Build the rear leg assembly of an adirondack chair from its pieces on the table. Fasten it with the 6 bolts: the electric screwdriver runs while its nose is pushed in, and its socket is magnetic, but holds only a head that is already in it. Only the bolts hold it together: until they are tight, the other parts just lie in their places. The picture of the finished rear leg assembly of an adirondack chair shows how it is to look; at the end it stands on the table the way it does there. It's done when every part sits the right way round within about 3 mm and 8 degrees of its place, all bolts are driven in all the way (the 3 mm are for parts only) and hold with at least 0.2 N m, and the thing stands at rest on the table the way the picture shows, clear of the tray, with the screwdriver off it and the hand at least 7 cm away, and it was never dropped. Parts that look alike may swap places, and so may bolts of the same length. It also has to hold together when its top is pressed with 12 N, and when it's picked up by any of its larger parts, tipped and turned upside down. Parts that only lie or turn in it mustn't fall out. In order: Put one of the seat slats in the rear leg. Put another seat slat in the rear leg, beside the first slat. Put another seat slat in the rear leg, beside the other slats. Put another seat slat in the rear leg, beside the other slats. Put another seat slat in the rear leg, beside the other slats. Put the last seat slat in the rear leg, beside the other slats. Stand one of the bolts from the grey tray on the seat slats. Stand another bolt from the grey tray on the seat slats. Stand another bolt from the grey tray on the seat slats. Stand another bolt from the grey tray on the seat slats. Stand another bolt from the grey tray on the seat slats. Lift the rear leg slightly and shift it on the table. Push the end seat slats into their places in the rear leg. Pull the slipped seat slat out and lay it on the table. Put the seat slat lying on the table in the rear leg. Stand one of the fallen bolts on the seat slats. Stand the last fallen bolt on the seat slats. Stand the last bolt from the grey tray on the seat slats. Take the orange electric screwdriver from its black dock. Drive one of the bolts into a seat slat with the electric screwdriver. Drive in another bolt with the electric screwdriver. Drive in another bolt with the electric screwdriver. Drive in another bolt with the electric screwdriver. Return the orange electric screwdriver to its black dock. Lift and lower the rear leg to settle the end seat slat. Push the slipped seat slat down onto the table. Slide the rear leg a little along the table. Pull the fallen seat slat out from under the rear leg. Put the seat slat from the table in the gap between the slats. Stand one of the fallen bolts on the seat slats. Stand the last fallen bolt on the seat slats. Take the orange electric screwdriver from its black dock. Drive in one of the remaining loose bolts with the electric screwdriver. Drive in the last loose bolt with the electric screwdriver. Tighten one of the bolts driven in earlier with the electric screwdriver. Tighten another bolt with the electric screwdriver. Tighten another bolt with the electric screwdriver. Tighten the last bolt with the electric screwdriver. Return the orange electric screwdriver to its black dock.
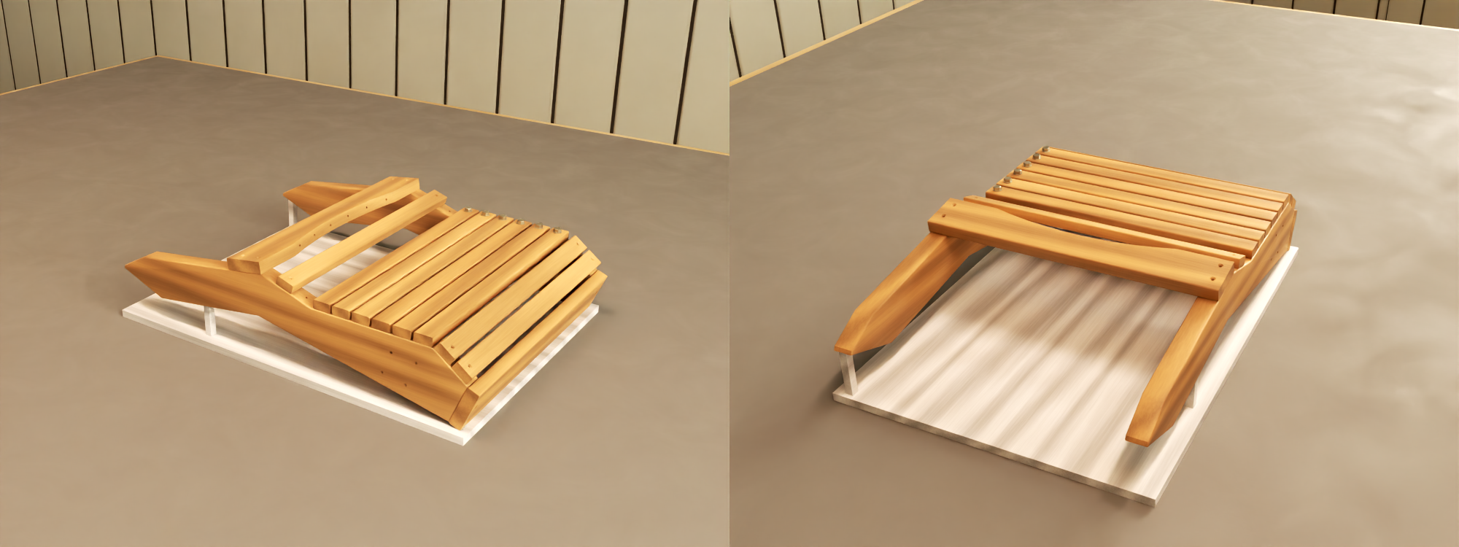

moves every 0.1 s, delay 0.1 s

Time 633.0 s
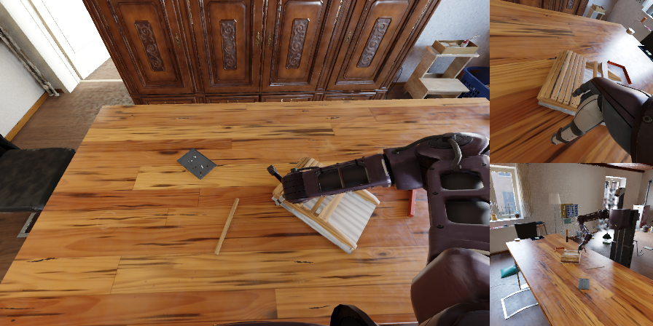C554 R535652329471595506579521558053t512495604i512583605m506536562r492534556l482533550e585569300 E496553

B499504568
B500505574
B500505579
B500505583
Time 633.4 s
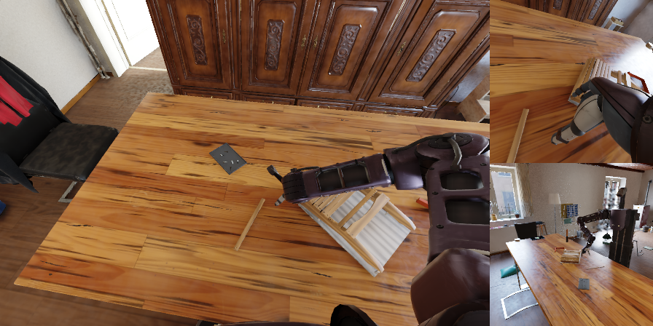C554 R535652329471595506579521558053t512495604i512583605m506536562r492534556l482533550e585569300 E496553

B499505585
B499505585
B499505585
B499505582
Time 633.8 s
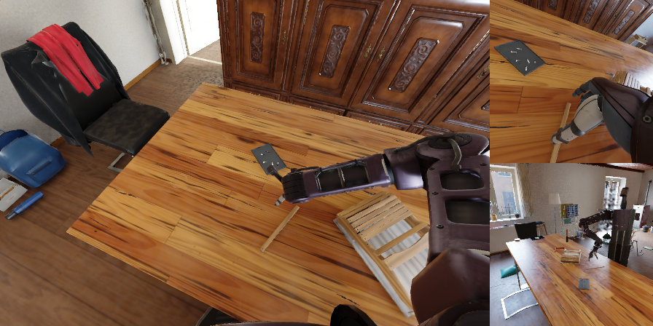C554 R535652329471595506579521558053t512495604i512583605m506536562r492534556l482533550e585569300 E496553

B499505579
B500504575
B500504569
B500504561
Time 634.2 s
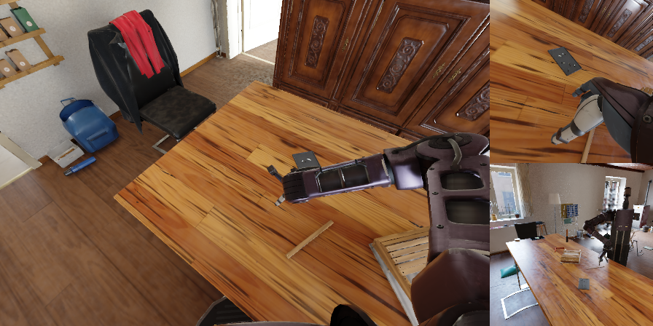C554 R535652329471595506579521558053t512495604i512583605m506536562r492534556l482533550e585569300 E496553

B499504553
B499503545
B500502535
B500501525
